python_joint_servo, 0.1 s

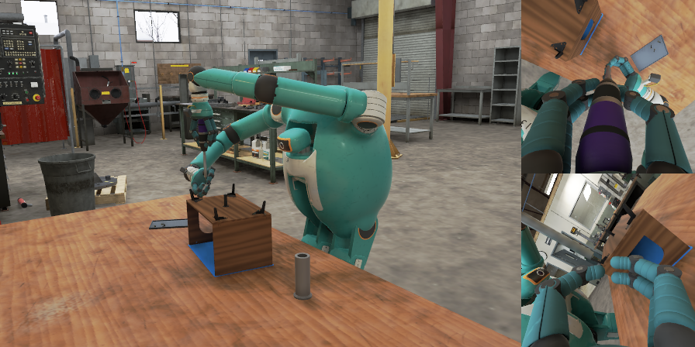R joints 26 71 -46 96 -4 55 -155, 398 -195 941, 17 99 1, 57 -9 -82, 7, tips 0 -13 129, 12 11 131, -12 11 130. L joints 118 0 -68 47 -77 98 8, 402 -200 1093, -4 -1 -100, 42 -91 -1, 21, tips 0 19 144, 12 -19 146, -12 -17 146. Torso joints 485. Base. Camera 1099 1338 1319, -51 -84 -20, -85 52 -3
right.servo_j([0.458, 1.232, -0.803, 1.673, -0.072, 0.965, -2.705])
right.gripper.move(0.007)
right.move_thumb(0.000, -0.013, 0.129)
right.move_index(0.012, 0.011, 0.131)
right.move_middle(-0.012, 0.011, 0.130)
left.servo_j([2.056, -0.001, -1.192, 0.816, -1.345, 1.718, 0.141])
left.gripper.move(0.021)
left.move_thumb(0.000, 0.019, 0.144)
left.move_index(0.012, -0.019, 0.146)
left.move_middle(-0.012, -0.017, 0.146)
torso.move(0.485)
base.move(0.000, 0.000, 0.000)

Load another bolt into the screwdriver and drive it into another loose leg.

right.move_thumb(0.000, -0.012, 0.130)
right.move_middle(-0.012, 0.011, 0.131)
left.servo_j([2.081, 0.006, -1.179, 0.801, -1.330, 1.741, 0.147])
left.gripper.move(0.006)
left.move_thumb(0.000, -0.010, 0.129)
left.move_index(0.012, 0.006, 0.135)
left.move_middle(-0.012, 0.004, 0.136)
